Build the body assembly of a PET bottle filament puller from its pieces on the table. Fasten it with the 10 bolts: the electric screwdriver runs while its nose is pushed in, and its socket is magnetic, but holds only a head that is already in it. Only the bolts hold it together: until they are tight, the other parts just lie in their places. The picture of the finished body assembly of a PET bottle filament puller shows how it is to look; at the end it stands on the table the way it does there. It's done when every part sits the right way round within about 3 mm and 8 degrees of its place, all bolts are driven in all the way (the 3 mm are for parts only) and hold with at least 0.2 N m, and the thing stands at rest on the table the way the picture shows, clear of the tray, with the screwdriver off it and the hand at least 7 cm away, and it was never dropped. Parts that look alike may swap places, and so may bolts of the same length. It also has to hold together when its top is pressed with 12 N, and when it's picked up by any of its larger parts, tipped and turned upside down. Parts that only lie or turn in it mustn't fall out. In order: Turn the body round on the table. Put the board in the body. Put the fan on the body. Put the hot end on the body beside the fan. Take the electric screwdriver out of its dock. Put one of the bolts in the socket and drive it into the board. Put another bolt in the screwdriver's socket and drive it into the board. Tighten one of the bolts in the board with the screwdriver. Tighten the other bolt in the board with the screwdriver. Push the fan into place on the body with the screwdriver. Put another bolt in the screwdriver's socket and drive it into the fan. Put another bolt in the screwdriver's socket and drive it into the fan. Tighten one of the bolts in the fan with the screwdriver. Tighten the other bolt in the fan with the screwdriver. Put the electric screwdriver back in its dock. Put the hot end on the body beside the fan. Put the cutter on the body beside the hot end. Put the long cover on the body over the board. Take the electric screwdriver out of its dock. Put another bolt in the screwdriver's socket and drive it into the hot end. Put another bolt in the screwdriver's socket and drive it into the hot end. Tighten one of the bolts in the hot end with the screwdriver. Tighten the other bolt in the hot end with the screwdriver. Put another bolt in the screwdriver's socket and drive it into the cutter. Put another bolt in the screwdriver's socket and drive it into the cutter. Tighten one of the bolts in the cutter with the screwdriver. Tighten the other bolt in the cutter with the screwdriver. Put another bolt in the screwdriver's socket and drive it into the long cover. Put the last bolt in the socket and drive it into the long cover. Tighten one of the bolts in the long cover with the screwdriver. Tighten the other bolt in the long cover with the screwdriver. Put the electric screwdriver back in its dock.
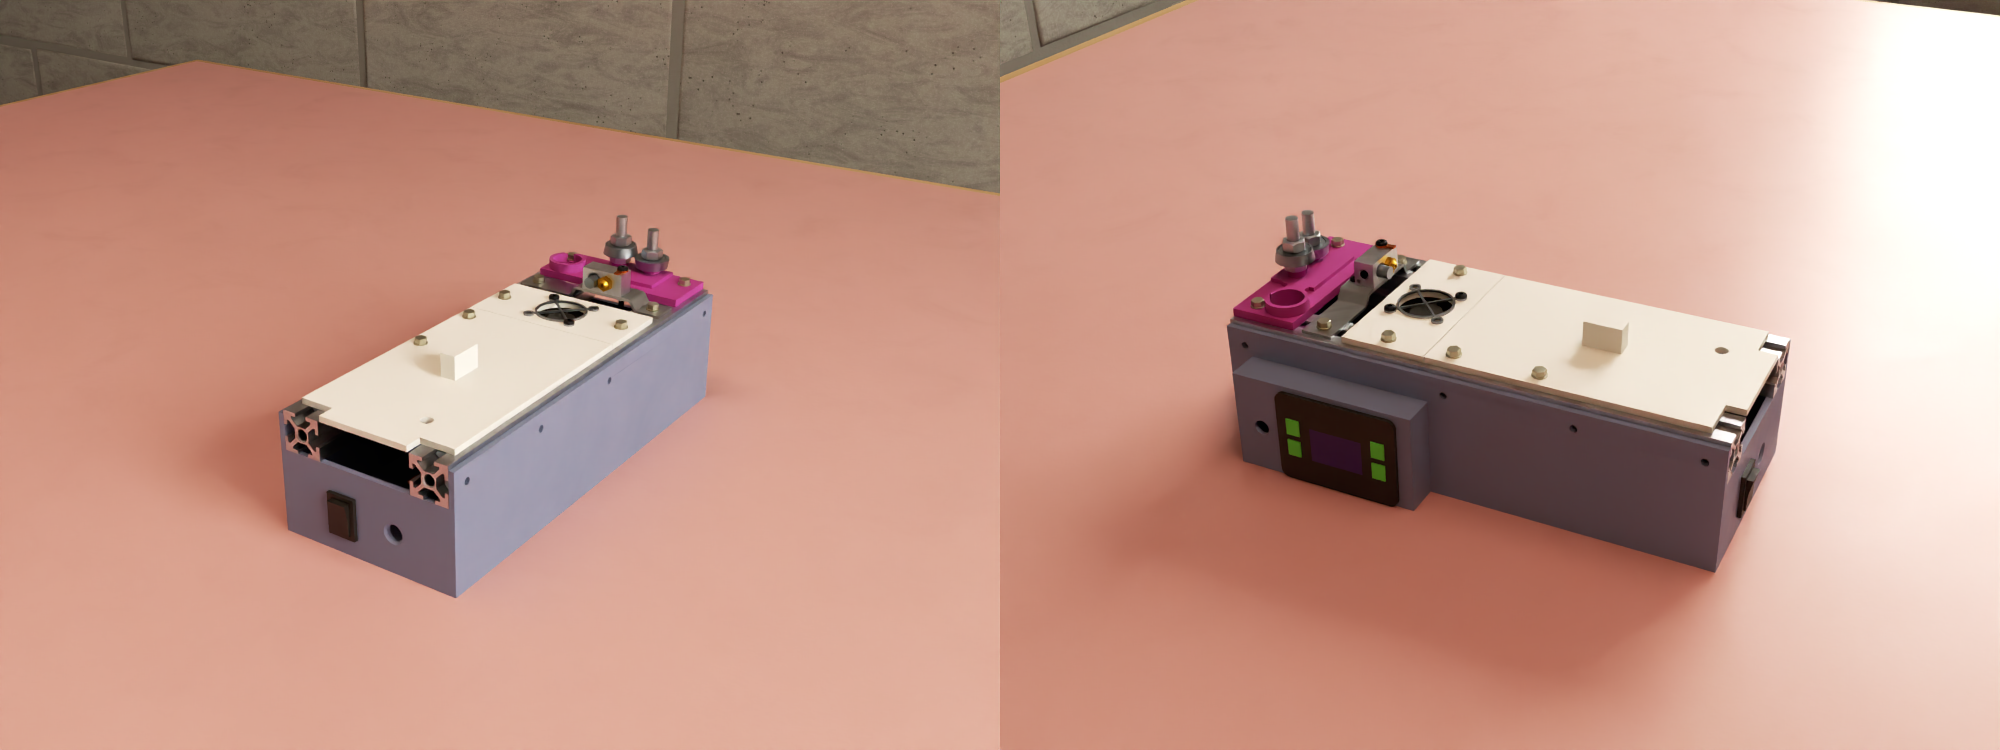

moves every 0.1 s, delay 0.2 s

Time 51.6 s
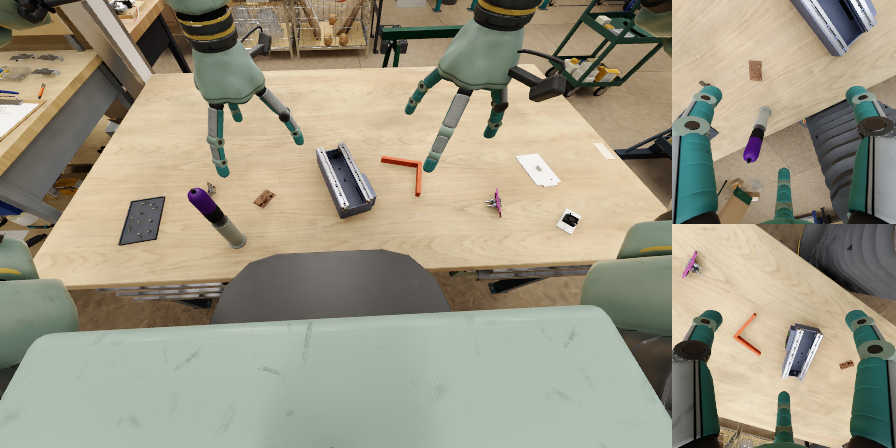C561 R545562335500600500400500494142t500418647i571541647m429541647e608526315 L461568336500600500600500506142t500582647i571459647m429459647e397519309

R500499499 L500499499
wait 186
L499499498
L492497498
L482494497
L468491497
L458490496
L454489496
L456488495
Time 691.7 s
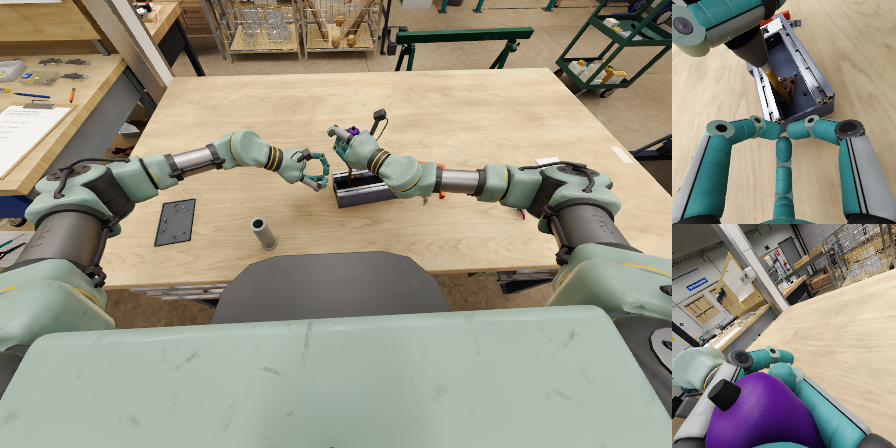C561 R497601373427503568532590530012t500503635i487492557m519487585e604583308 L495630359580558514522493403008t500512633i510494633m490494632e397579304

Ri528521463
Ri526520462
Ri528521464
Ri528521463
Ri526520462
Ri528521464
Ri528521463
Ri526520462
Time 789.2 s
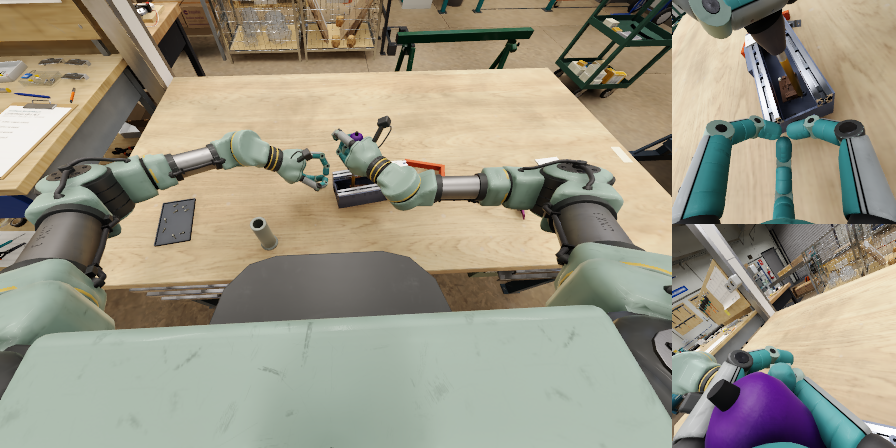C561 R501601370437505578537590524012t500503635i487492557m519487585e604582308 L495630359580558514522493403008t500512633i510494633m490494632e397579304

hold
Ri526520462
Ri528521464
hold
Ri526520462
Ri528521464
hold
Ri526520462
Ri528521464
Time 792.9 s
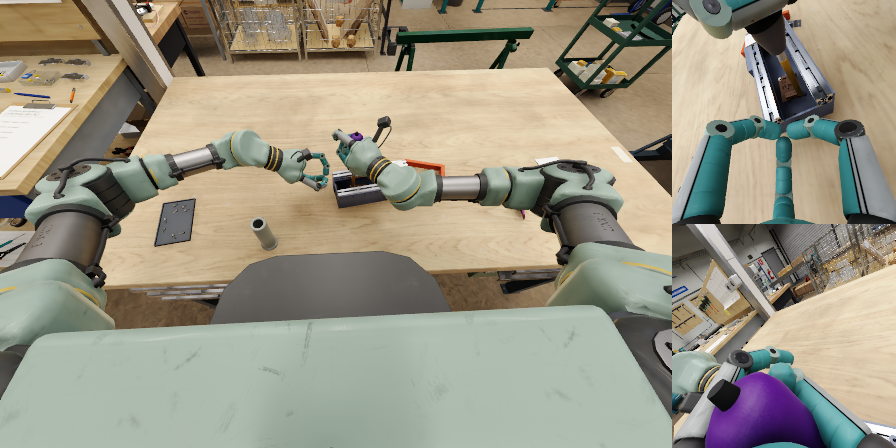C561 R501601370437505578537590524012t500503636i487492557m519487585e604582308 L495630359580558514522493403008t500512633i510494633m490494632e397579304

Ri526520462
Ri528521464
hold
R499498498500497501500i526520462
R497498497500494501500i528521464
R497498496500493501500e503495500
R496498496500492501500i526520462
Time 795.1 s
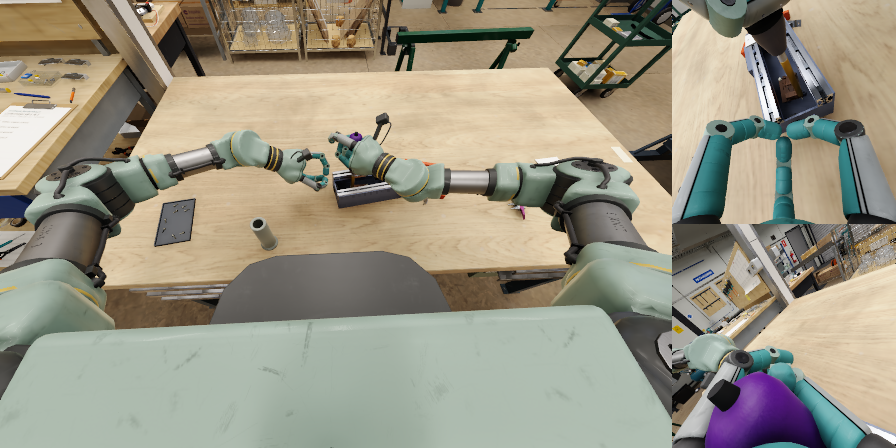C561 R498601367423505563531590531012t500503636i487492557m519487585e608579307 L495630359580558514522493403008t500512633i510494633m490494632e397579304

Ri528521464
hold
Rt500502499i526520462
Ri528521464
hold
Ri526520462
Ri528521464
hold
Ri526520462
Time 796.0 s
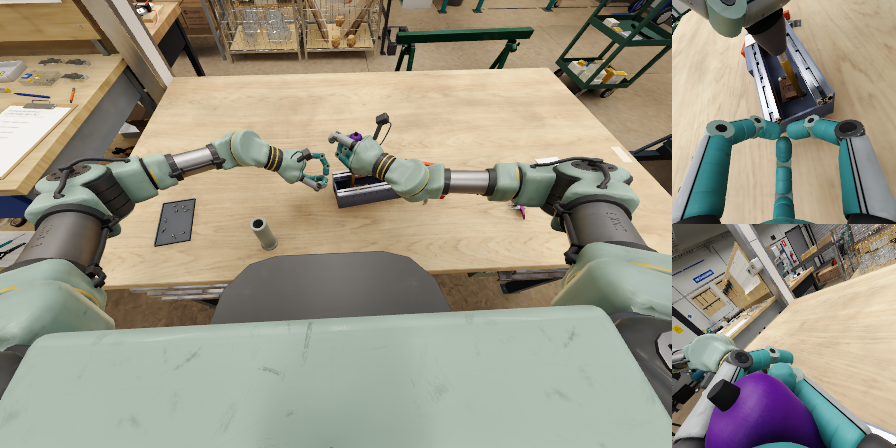C561 R498601367423505563531590531012t500503636i487492557m519487585e608579307 L495630359580558514522493403008t500512633i510494633m490494632e397579304

R500499499i528521464
hold
Ri526521462
R500500499i528521464
hold
Ri526521462
Ri528521464
Rt500503498
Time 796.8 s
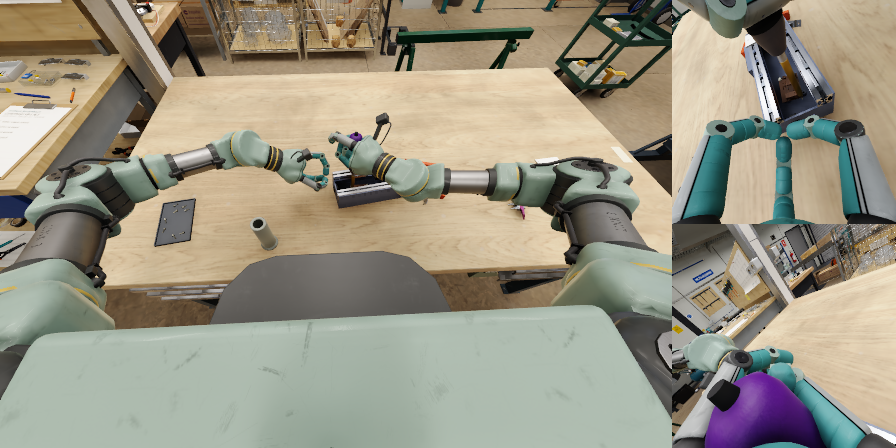C561 R498601367423505563531590531012t500503636i487492557m519487585e608579307 L495630359580558514522493403008t500512633i510494633m490494632e397579304

Ri526520462
Ri528521464
hold
Rt500503499i526520462
Ri528521464
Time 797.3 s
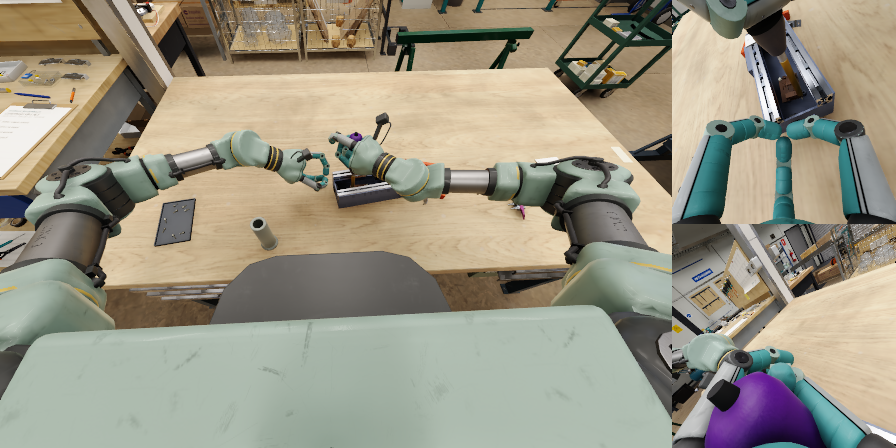C561 R498601367423505563532590531012t500503635i487492557m519487585e608579307 L495630359580558514522493403008t500512633i510494633m490494632e397579304

hold
Ri526520462
Ri528521464
hold
Ri526520462
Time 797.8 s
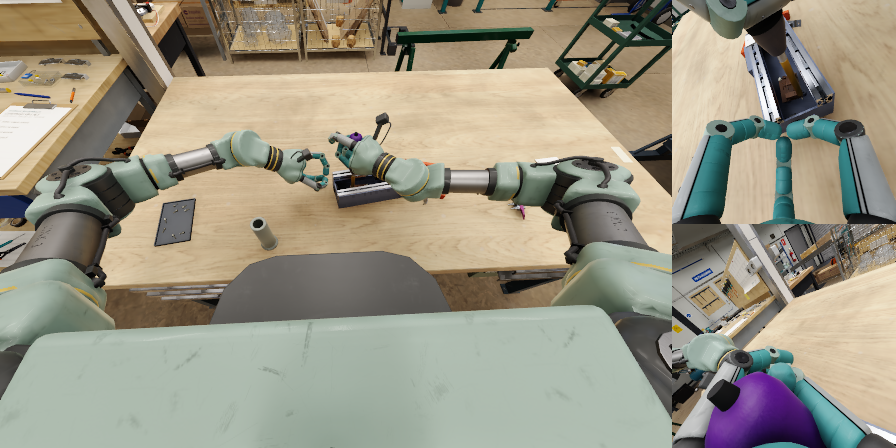C561 R498601367423505563532590531012t500503636i487492557m519487585e608579307 L495630359580558514522493403008t500512633i510494633m490494632e397579304

Ri528521464
hold
Ri526520462
Ri528521464
hold
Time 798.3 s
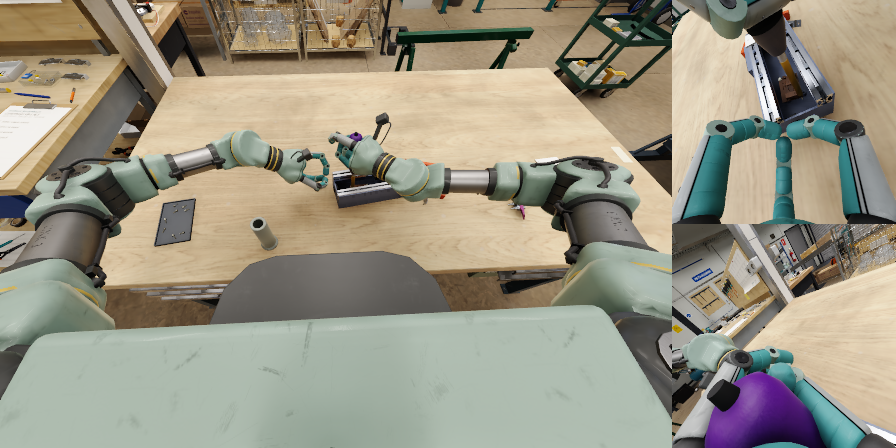C561 R498601367423506563532590531012t500503636i487492557m519487585e608579307 L495630359580558514522493403008t500512633i510494633m490494632e397579304

R499498498500499501500i526520462
R499498497500496501500i528521464
R498497496500493501500
R498498495500492501500i526520462
R497498494500492501500i528521464e501510495
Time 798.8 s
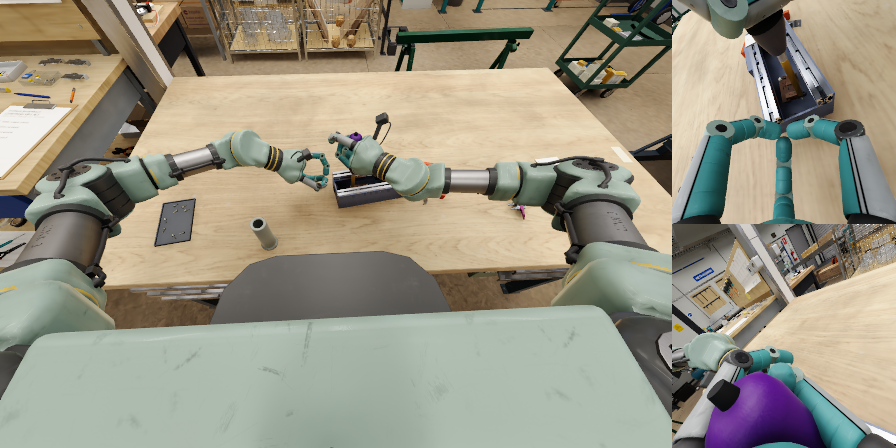C561 R498601367422505562531590531012t500503636i487492557m519487585e608579307 L495630359580558514522493403008t500512633i510494633m490494632e397579304

R496498494501492501500e500513494
R496498494500492501500i526520462
R496498494500491501500i528521464
R498498495500493500500
R499499496500496500500i526520462
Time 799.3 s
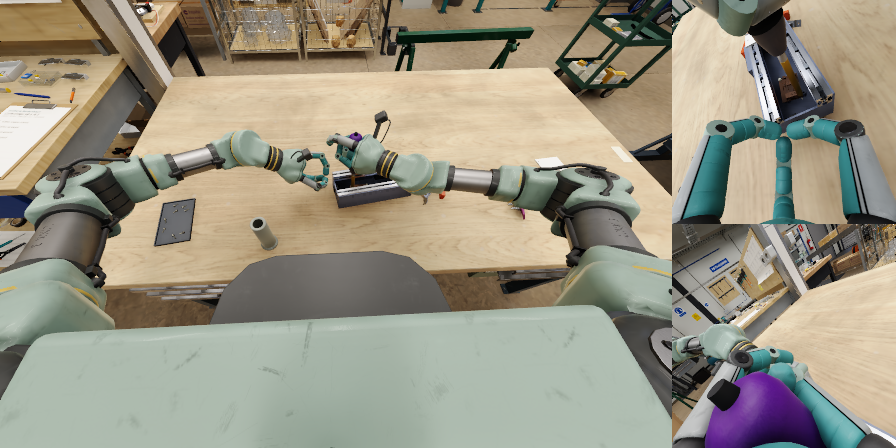C561 R497601364414505551526590535012t500503636i487492557m519487585e609582305 L495629359580559514522493403008t500512633i510494633m490494632e397579304

Ri528521464
hold
Ri526520462
Ri528521464
hold
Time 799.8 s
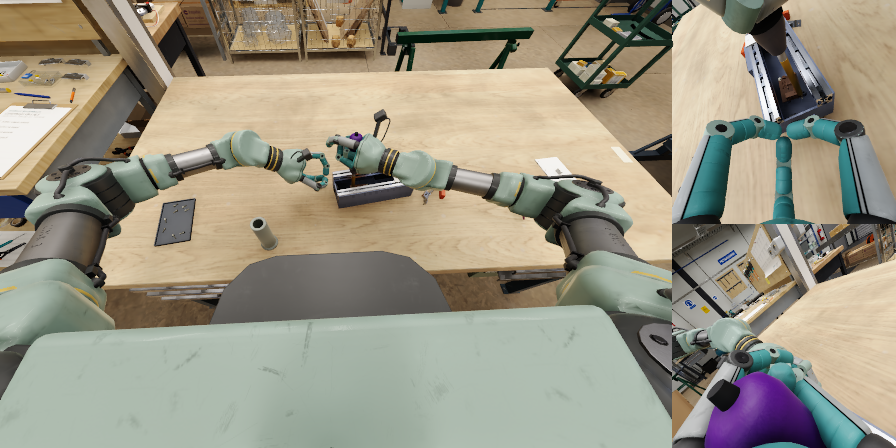C561 R496601363411505546524590537012t500503636i487492557m519487585e609586302 L495630359580558514522493403008t500512633i510494633m490494632e397579304

Ri526520462
Ri528521464
hold
Ri526520462
Ri528521464
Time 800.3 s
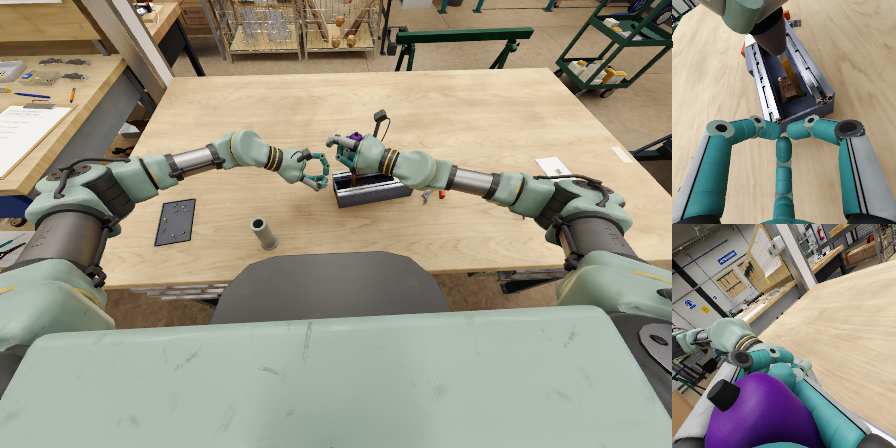C561 R496601363411505546524590537012t500503636i487492557m519487585e609586302 L495630359580558514522493403008t500512633i510494633m490494632e397579304

hold
Ri526520462
Ri528521464
hold
Ri526520462
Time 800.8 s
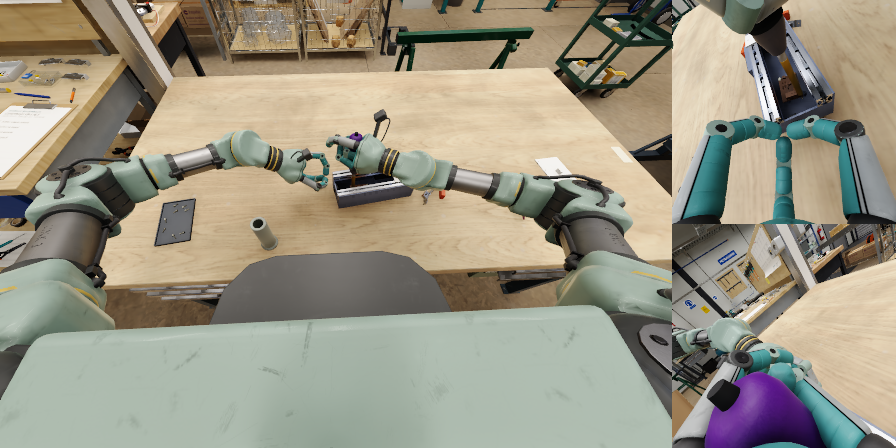C561 R496601363411505546524590537012t500503636i487492557m519487585e609586302 L495630359580558514522493403008t500512633i510494633m490494632e397579304

Ri528521464
hold
Ri526520462
Ri528521464
hold
Ri526520462
Ri528521464
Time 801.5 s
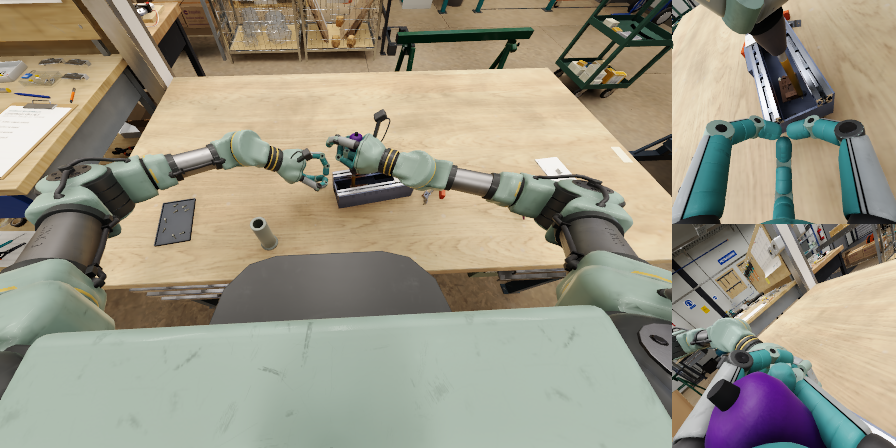C561 R496601363411505546524590537012t500503636i487492557m519487585e609586302 L495630359580558514522493403008t500512633i510494633m490494632e397579304

hold
Ri526520462
Ri528521464
hold
Ri526520462
Ri528521464
hold
Ri526520462
Ri528521464
hold
Rt500502499i526520462
Ri528521464
hold
Ri526520462
Ri528521464
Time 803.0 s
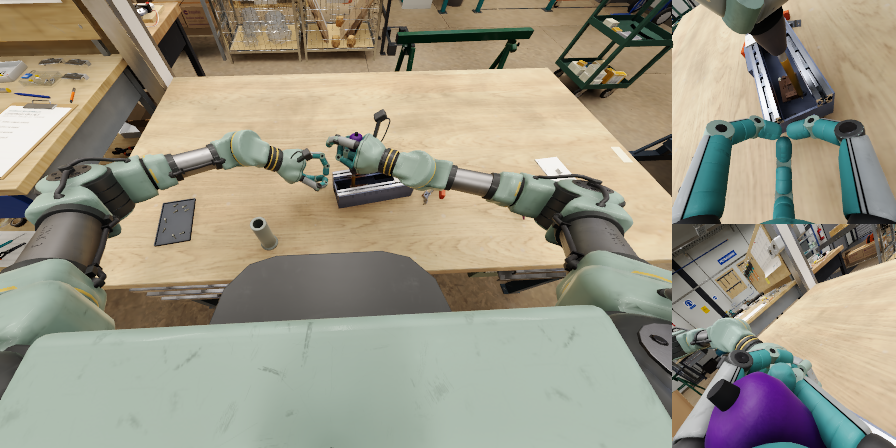C561 R496601363411505546524590536012t500503636i487492557m519487585e609586302 L495630359580558514522493403008t500512633i510494633m490494632e397579304

hold
Rt500503498i526520462
Ri528521464
hold
Ri526520462
Ri528521464
hold
Ri527520462
Rt500503499i528521464
hold
Ri527520462
Ri528521464
hold
Ri527520462
Ri528521464
hold
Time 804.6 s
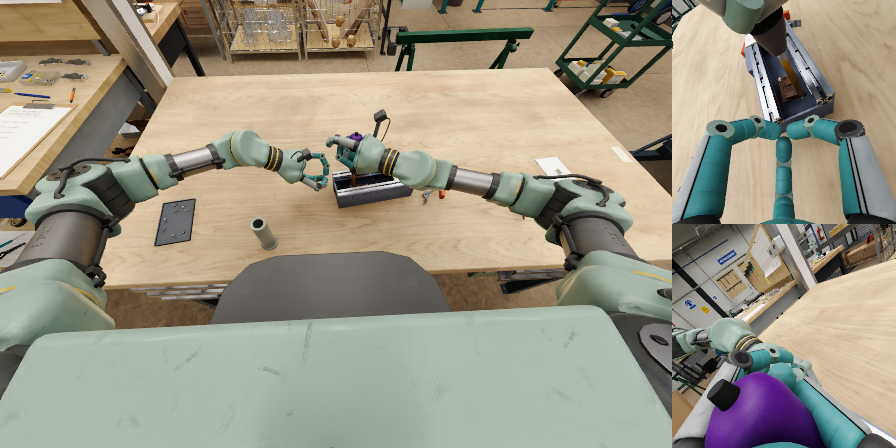C561 R496601363411505546524590536012t500503636i487492557m519487585e609586302 L495630359580558514522493403008t500512633i510494633m490494632e397579304

Ri526520462
Ri528521464
hold
Ri527520462
Ri528521464
hold
Ri526520462
Ri528521464
hold
Ri526520462
Ri528521464
R498498498
Ri527520462
Ri528521464
hold
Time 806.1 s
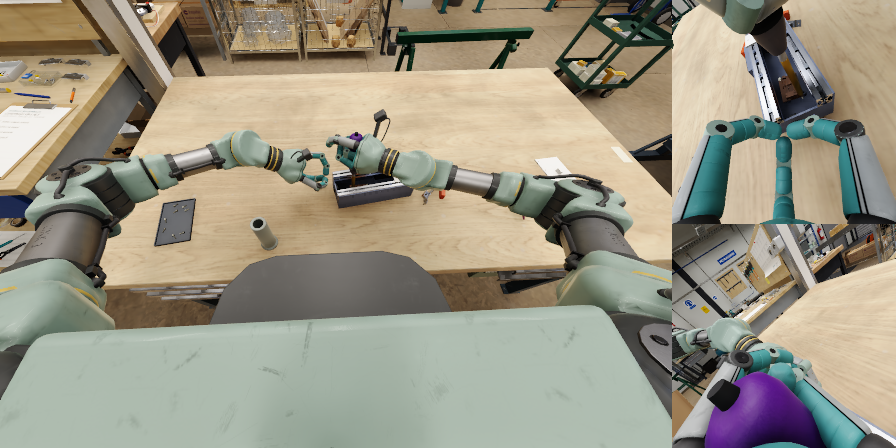C561 R496601363411506546524590536012t500503636i487492557m519487585e609586302 L495630359580558514522493403008t500512633i510494633m490494632e397579304

Ri526520462
Ri528521464
hold
Ri526520462
Ri528521464
hold
Ri526520462
Ri528521464
hold
Ri526520462
Ri528521464
hold
Ri526520462
Ri528521464
hold
Ri526520462
R498498498i528521464
R498497499501503501500e497495506
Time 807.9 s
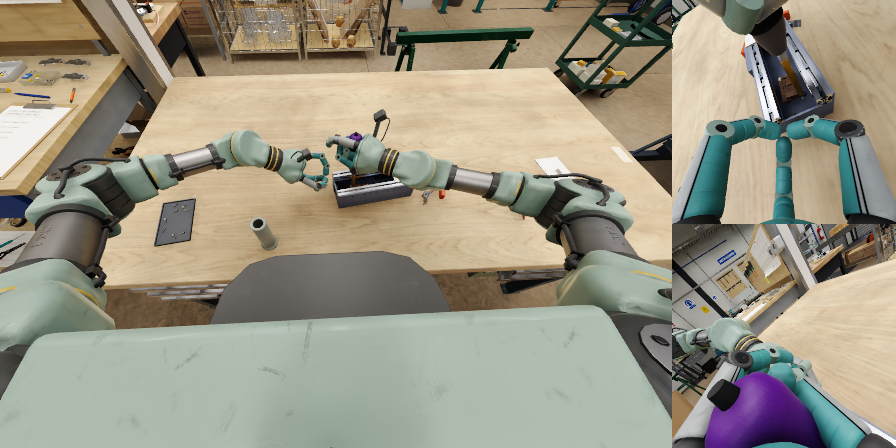C561 R496601363411506546524590536012t500503636i487492557m519487585e609586303 L495630359580558514522493403008t500512633i510494633m490494632e397579304

R499498501501507501500i526520462e497483511
R501498503501509501500i528521464e496481513
R502498504500509501500
R502498503500509501500t500503499i526520462
R502499503500509501500i528521464
